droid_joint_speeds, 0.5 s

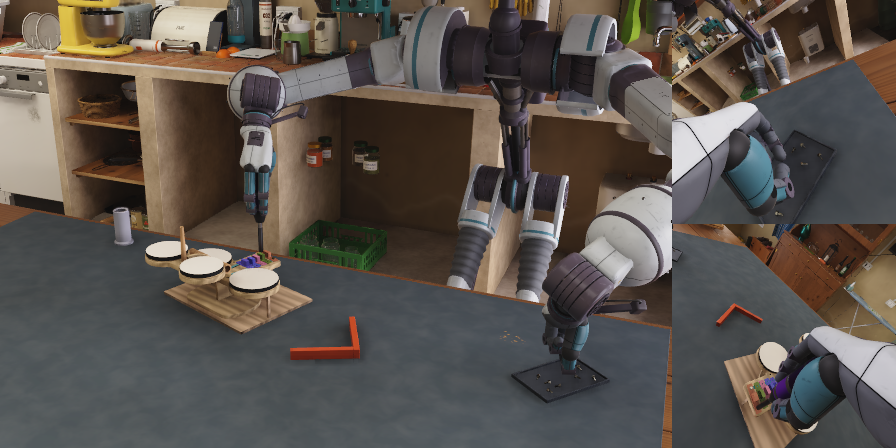R joints 42 72 -9 123 67 -68 15, 621 -394 950, 0 -3 -100, 94 34 -1, 25, tips 22 35 153, 33 80 154, 9 81 154. L joints 108 39 -98 65 116 -100 -130, 731 305 789, -4 2 -100, 91 41 -3, 0, tips 24 -45 133, 27 -72 136, 9 -54 93. Torso joints 417. Base. Camera 2017 472 1547, -84 -41 -37, -44 90 0

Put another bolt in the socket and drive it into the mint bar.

[0.03, -0.02, -0.02, -0.02, -0.01, -0.01, -0.01, 0.91, -0.001, 0.002, 0.000, 0.000, 0.000, 0.000, 0.000, 0.000, 0.000, 0.00, 0.00, 0.00, 0.00, 0.00, 0.00, 0.00, 1.00, 0.000, 0.000, 0.000, 0.000, 0.000, 0.000, 0.000, 0.000, 0.000, 0.000, 0.000, 0.000, 0.000]
